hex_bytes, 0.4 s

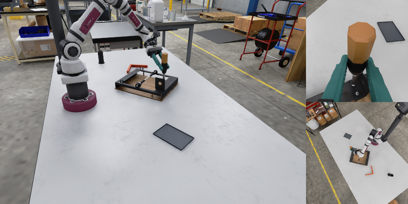R 65 400 1014, 47 56 -68, -82 0 -57, 30. Camera 575, 1 52 86, 100 -1 0

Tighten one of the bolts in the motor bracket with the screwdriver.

92E7FE736800800800FFF
